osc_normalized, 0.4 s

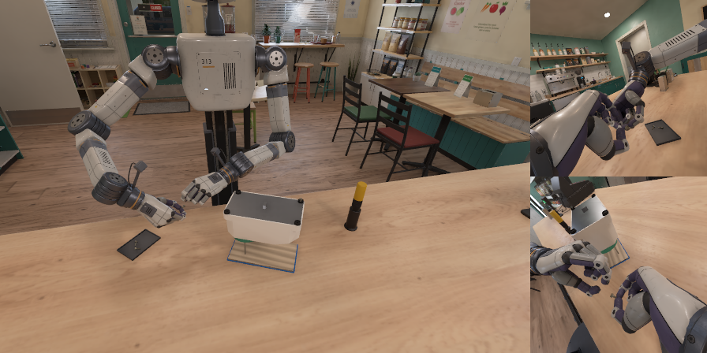R 481 -187 115, -57 58 -58, 81 50 -31, 0, tips 18 40 106, 19 54 107, 7 45 64, -10 42 57, -22 41 52. L 486 -166 145, 13 -69 -71, -65 48 -59, 12, tips 17 -27 106, 17 -66 108, 6 -43 74, -10 -40 66, -21 -39 59. Base. Camera 1192 -97 687, -81 22 -55, 25 97 2

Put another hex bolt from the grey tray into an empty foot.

[-0.005, 0.021, 0.010, 0.014, 0.021, -0.016, 1.00, 0.000, 0.000, 0.000, 0.000, 0.000, 0.000, 0.000, 0.000, 0.000, 0.000, 0.000, 0.000, 0.000, 0.000, 0.000, 0.000, 0.000, 0.000, 0.000, 0.000, 0.000, 0.74, 0.000, 0.000, 0.000, 0.000, 0.000, 0.000, 0.000, 0.000, 0.000, 0.000, 0.000, 0.000, 0.000, 0.000, 0.000, 0.000, 0.000, 0.000]
